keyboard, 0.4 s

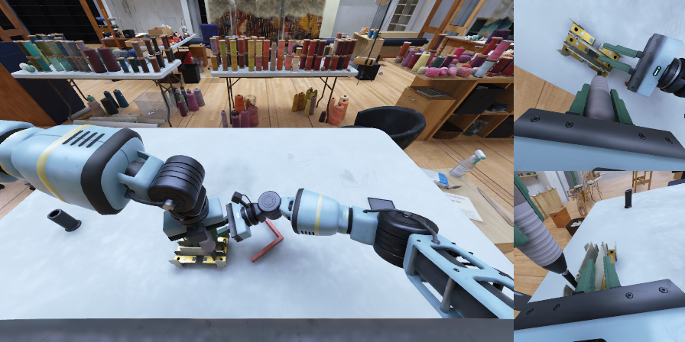R -145 510 241, -91 33 -25, -26 0 97, 17. L -129 419 183, -1 100 0, 95 1 32, 36. Base. Head 0 45. Camera 603, 0 71 71, 100 0 0

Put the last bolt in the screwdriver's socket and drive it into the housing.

L> a1 f2 w1 x36
